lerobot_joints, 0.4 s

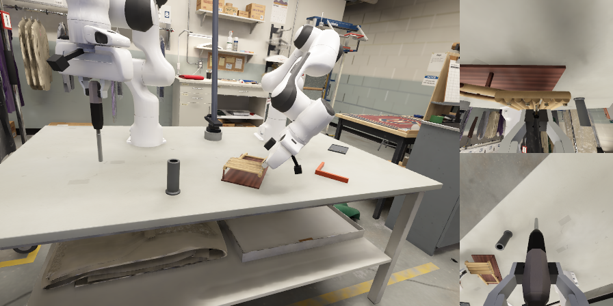R joints -23 0 7 122 0 58 -159, 577 -508 308, 0 0 -100, -61 -79 0, 27. L joints -5 43 34 107 17 46 -116, 571 20 83, -35 -46 -81, 80 -60 -1, 6. Camera 1292 -425 406, -87 36 -33, 35 93 10
{"right_j1.pos": -23.2, "right_j2.pos": 0.2, "right_j3.pos": 7.2, "right_j4.pos": 122.0, "right_j5.pos": -0.1, "right_j6.pos": 58.0, "right_j7.pos": -158.9, "right_grip.pos": 34, "left_j1.pos": -4.7, "left_j2.pos": 42.6, "left_j3.pos": 33.7, "left_j4.pos": 107.1, "left_j5.pos": 17.0, "left_j6.pos": 46.0, "left_j7.pos": -116.5, "left_grip.pos": 8}

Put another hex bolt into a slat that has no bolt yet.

{"right_j1.pos": -23.2, "right_j2.pos": 0.1, "right_j3.pos": 7.2, "right_j4.pos": 121.9, "right_j5.pos": -0.1, "right_j6.pos": 58.1, "right_j7.pos": -158.9, "right_grip.pos": 0, "left_j1.pos": -4.8, "left_j2.pos": 42.8, "left_j3.pos": 33.6, "left_j4.pos": 107.2, "left_j5.pos": 17.0, "left_j6.pos": 45.7, "left_j7.pos": -116.6, "left_grip.pos": 5}
